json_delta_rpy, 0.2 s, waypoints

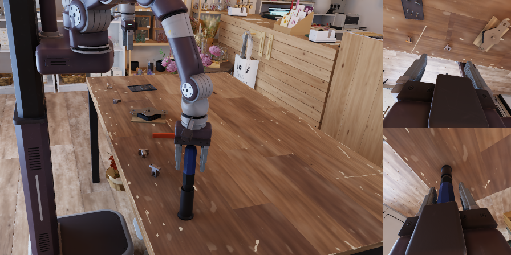R 266 -594 931, 0 0 -100, 93 -37 0, 56. L 302 398 1053, 0 0 -100, 1 -100 0, 94. Base. Camera -76 -1390 1426, 36 84 -40, 93 -36 7

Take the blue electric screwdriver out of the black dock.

{"right": {"position": {"x": 0.2, "y": 0.2, "z": -0.1}, "rotation": {"roll": -0.3, "pitch": 0.4, "yaw": 0.5}, "grip": 0.11}, "left": {"position": {"x": 0.3, "y": 0.8, "z": -0.4}, "rotation": {"roll": 0.3, "pitch": 0.2, "yaw": 0.0}}, "base": {"forward": 0.8, "left": -0.8, "turn_left": 0.0}}
